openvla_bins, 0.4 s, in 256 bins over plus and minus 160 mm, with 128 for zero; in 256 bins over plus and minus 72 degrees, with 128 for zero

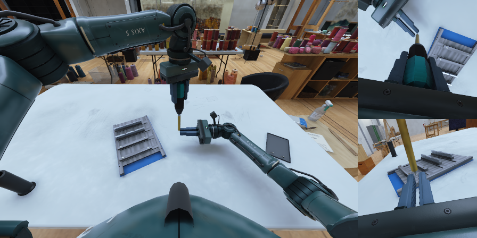R 16 58 546, -100 2 1, -1 -67 74, 7. L 2 -76 422, -1 74 67, -84 36 -41, 34. Base. Head 0 42. Camera 494, 0 -74 -67

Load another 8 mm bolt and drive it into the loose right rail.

176 132 126 87 143 119 20 81 111 127 128 128 128 1 128 128 128 128 128
